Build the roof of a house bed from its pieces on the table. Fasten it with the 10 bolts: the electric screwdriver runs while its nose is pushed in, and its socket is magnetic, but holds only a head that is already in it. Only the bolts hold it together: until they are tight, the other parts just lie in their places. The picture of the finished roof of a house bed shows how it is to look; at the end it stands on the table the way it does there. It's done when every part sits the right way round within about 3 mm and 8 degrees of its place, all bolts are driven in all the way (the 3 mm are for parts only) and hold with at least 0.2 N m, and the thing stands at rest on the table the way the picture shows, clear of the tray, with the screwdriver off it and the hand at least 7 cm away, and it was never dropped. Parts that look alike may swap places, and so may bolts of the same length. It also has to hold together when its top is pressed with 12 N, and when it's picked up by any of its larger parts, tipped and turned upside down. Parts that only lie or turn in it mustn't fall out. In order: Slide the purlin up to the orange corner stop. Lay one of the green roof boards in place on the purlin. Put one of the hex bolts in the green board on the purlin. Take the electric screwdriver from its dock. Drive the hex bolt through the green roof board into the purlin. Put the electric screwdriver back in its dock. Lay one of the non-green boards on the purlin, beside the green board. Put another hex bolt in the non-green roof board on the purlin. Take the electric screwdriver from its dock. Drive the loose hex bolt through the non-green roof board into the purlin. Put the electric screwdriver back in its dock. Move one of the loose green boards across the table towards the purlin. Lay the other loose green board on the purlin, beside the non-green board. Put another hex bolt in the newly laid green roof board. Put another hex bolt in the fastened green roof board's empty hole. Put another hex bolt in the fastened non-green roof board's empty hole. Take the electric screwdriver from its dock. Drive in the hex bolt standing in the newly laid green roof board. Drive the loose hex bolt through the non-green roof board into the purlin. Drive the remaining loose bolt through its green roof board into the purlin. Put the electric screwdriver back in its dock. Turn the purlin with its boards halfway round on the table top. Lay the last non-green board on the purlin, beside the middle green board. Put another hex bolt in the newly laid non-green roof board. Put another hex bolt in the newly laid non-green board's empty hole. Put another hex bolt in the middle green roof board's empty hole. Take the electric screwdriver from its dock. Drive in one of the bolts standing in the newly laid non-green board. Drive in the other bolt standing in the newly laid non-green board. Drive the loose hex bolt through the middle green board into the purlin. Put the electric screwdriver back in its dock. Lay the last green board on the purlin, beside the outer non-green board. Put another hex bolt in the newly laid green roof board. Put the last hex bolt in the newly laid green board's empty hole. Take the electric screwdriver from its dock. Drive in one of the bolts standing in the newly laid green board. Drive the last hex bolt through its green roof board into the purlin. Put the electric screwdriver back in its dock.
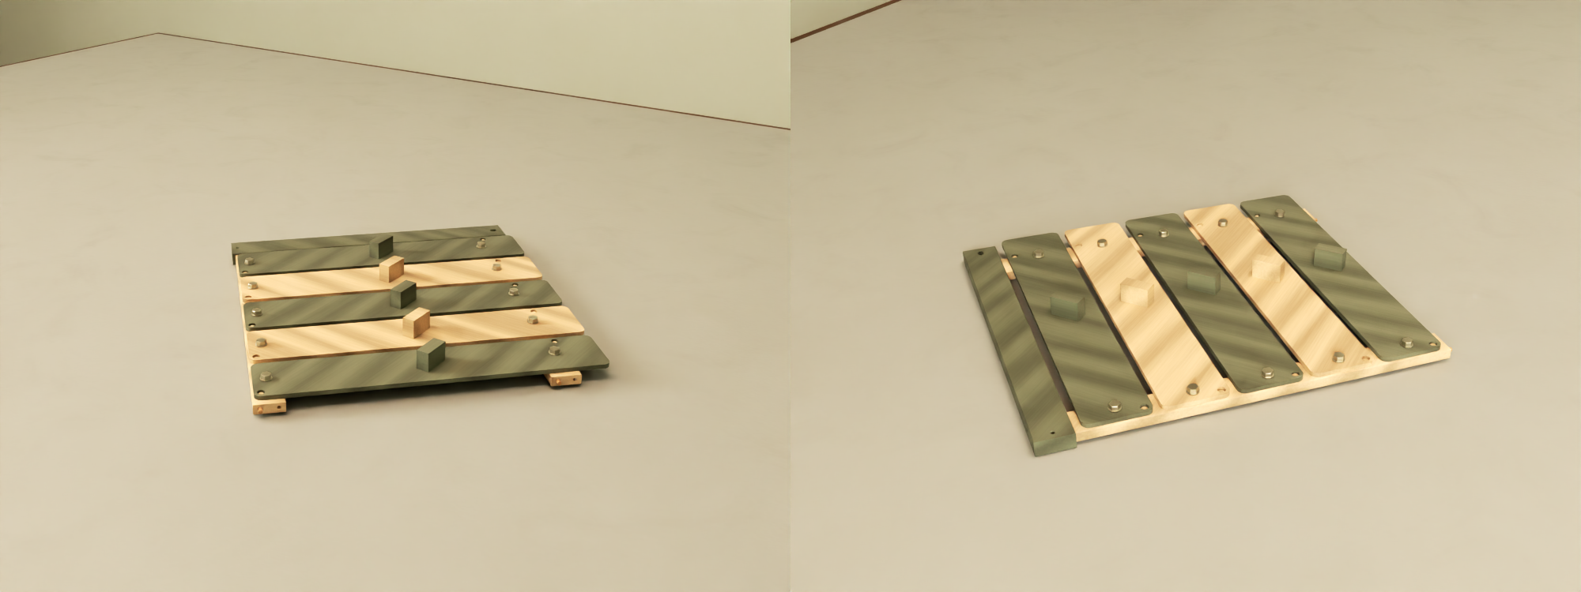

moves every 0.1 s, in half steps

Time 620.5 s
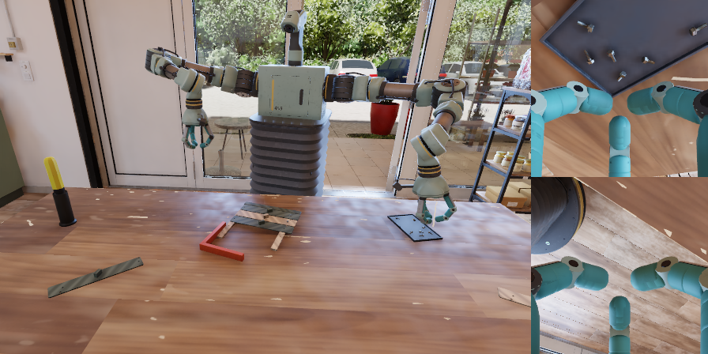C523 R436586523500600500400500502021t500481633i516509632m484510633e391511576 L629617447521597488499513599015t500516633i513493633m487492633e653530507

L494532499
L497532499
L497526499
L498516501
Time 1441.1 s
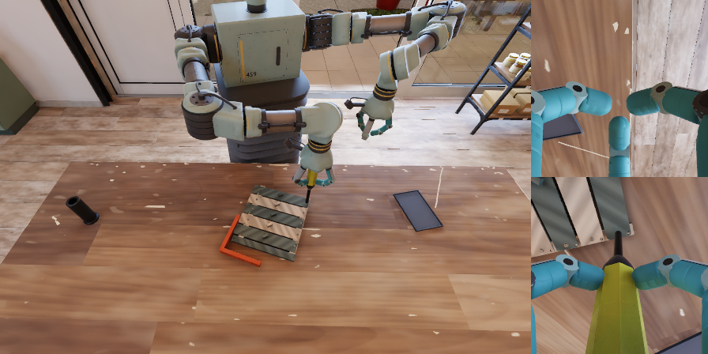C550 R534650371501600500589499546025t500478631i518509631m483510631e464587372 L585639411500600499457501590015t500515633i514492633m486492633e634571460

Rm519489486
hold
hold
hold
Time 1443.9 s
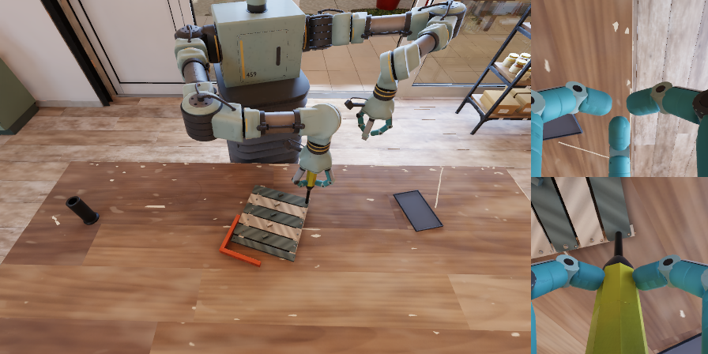C550 R534651371501600500589499546025t500479631i518510631m483510631e463588372 L585639411500600499457501590015t500515633i514492633m486492633e634571460

hold
hold
R493532504
R494534502
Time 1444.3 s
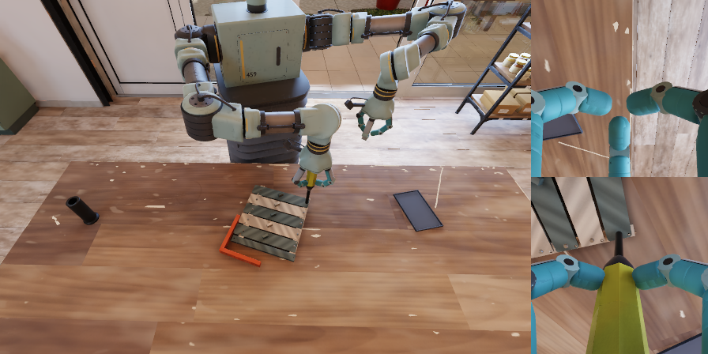C550 R534651371501600500588499547025t500479631i518509631m484511631e463588372 L585639411500600499457501590015t500515633i514492633m486492633e634571460

Rm518488487
hold
hold
hold
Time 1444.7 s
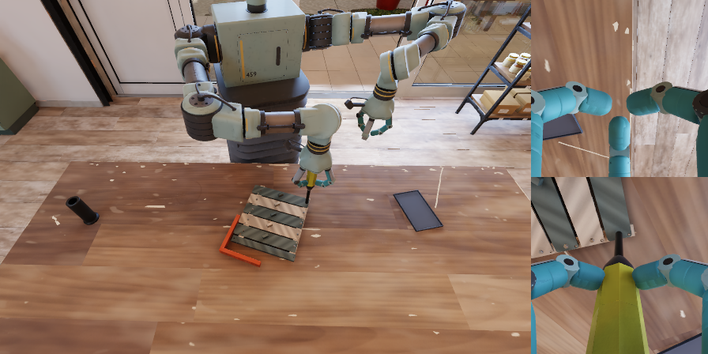C550 R534651371501600500589499546025t500478631i518509631m484511631e463588372 L585639411500600499457501590015t500515633i514492633m486492633e634571460

hold
hold
hold
hold
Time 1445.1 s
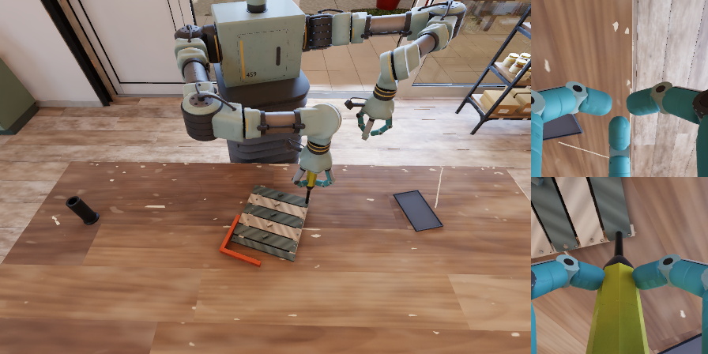C550 R534651371501600500589499546025t500479631i518509631m484511631e463588372 L585639411500600499457501590015t500515633i514492633m486492633e634571460

hold
hold
hold
hold
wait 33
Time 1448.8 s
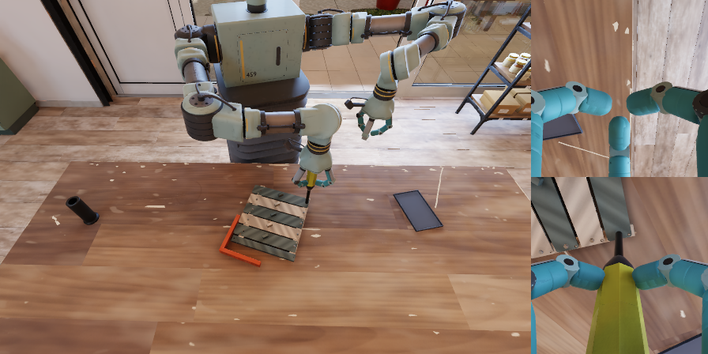C550 R534651371501600500589499546025t500479631i518509631m484511631e463588372 L585639411500600499457501590015t500515633i514492633m486492633e634571460

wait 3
Rt500514492i481490487m517489487
R495524503t500513493i482491488m516489488
R497512502t500512494i483492490m515490490
R498502504i484492490m514490490
R499494503t500511494
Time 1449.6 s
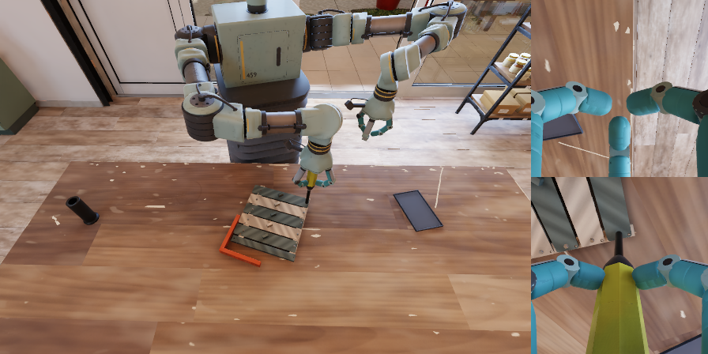C550 R534650371500600500589500546025t500479632i518509632m484511632e463588372 L585639410499600499457501590015t500515633i514492633m486492633e634571460

R498492504m514491490
R498494504i485492490
Rm513491490
R497500502500500500500
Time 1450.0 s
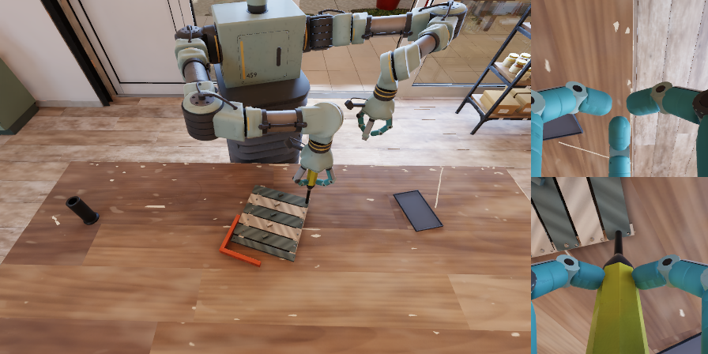C550 R534649371500600500589500546025t500479632i518509632m483511632e464587372 L585639410500600499457501590015t500515633i514492633m486492633e634571460

hold
hold
hold
hold
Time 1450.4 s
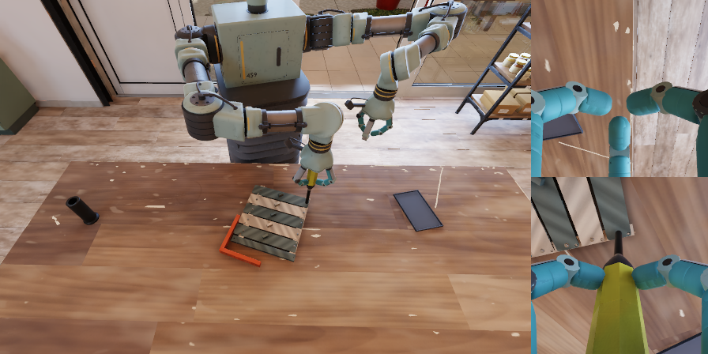C550 R534649371500600500589500546025t500479632i518509632m483511632e464587372 L585639410500600499457501590015t500515633i514492633m486492633e634571460

hold
hold
hold
hold
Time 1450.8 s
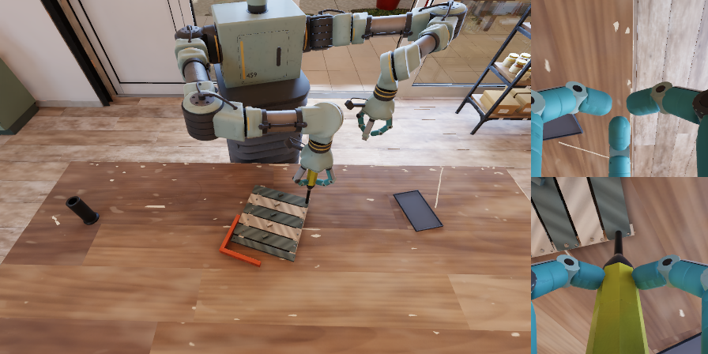C550 R534649371500600500589500546025t500479632i518509632m483511632e464587372 L585639410500600499457501590015t500515633i514492633m486492633e634571460

hold
hold
hold
hold
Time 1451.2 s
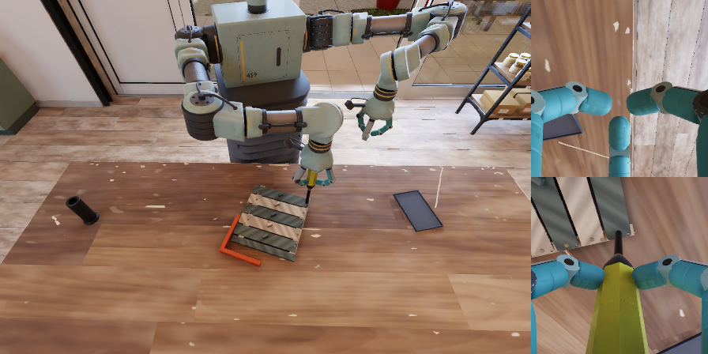C550 R534649371500600500589500546025t500479632i518509632m483511632e464587372 L585639410500600499457501590015t500515633i514492633m486492633e634571460

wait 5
R491500501501500494500
R482500498502500489500
R468502495504500478500i486492490
R458504494507500467500
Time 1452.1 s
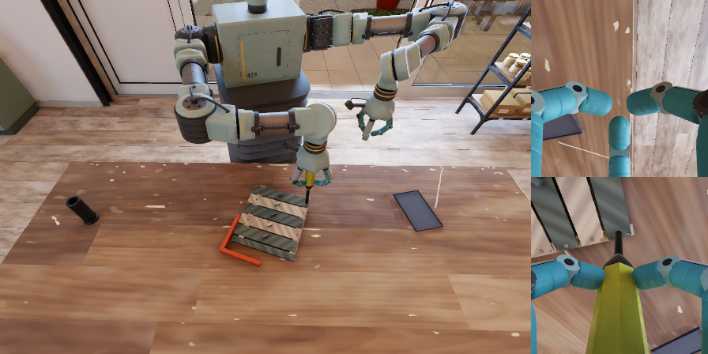C550 R532650371507600502588493547025t500479632i518509632m483511632e457589371 L585639410499600499457501590015t500515633i514492633m486492633e634571460

R451506494508500461500t500510494
R450508493507500460500
R452512493508500461500m514492490
R455514494507500464500
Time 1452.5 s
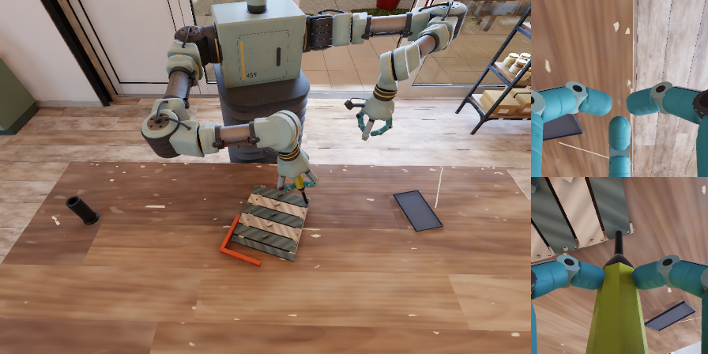C550 R524651369532595506583469546025t500479632i518509632m483511632e436601371 L585639410499600499457501590015t500515633i514492633m486492633e634571460

R466508496506502472500
R479502497503502483500
R490492499502500492500
R497482502
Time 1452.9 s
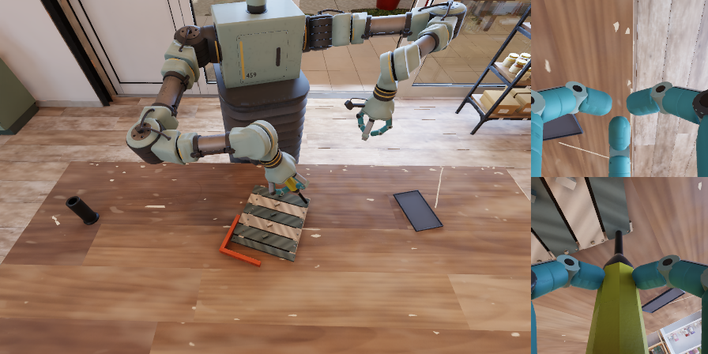C550 R520652369544589508579457544025t500479632i518509632m484511632e425608373 L585639410500600499457501590015t500515633i514492633m486492633e634571460

R502478503499500506500
R511476505498500511500
R522472507496500519500
R530462509494500528500
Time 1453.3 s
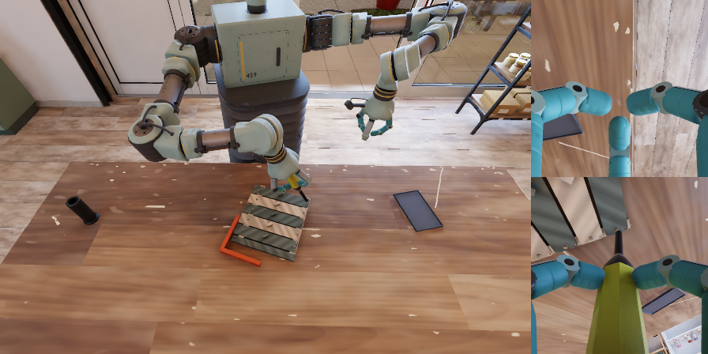C550 R522648369539592508581462545025t500479632i518509632m484511632e430603371 L585639410500600499457501590015t500515633i514492633m486492633e634571460

R537452509494500535500
R542448508492500539500
R543446510492500539500
R539446512493500536500
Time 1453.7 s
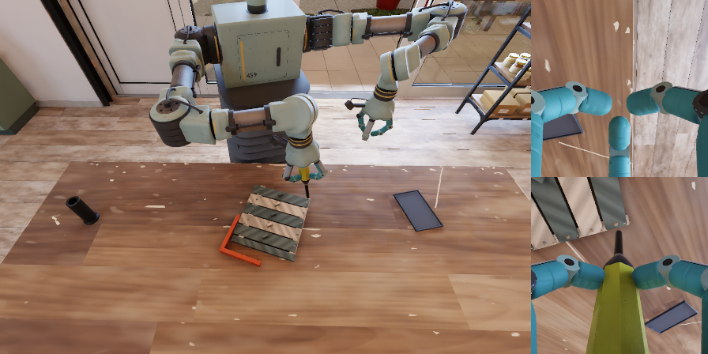C550 R529640370516599503587484546025t500479632i518509632m484511632e450587370 L585639410500600499457501590015t500515633i514492633m486492633e634571460

R531456511494500530500
R522470507496500522500
R511488502496500512500
R503500501i486491490
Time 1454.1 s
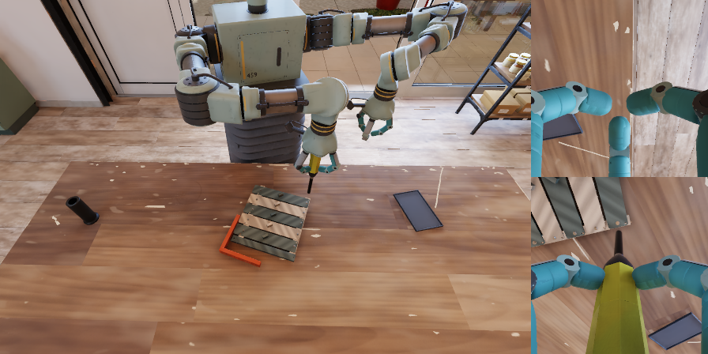C550 R534635371500600500589500546025t500479632i518509632m484511632e463576373 L585639410500600499457501590015t500515633i514492633m486492633e634571460

R497504499
R497504502
hold
hold
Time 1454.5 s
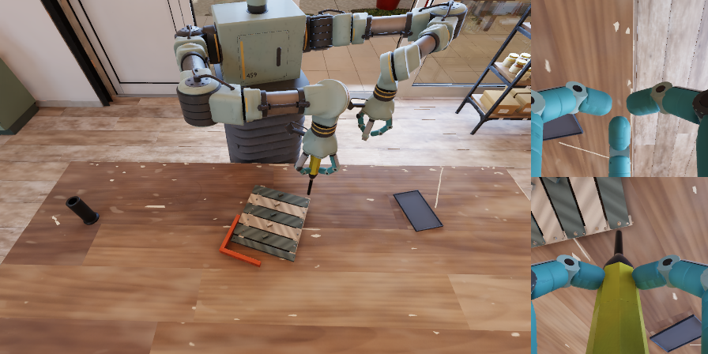C550 R534636371500600500589500546025t500479632i518509632m484511632e464577373 L585639410500600499457501590015t500515633i514492633m486492633e634571460

hold
hold
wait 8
Rm514493490
R495496503
